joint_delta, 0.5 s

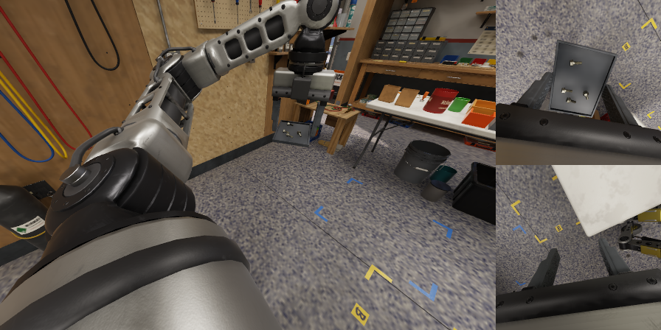R joints 104 58 -76 103 104 -114 146, 404 -281 296, 0 0 -100, -99 13 0, 62. L joints 113 67 -85 107 107 -112 -97, 377 319 295, 0 0 -100, 62 -78 0, 78. Torso joints 342. Base. Head 57 38. Camera 88 73 468, 43 66 -62, 84 -55 0

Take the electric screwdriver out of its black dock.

R502540507525507491509500 L495460504478501505498494 B484500502 E500500
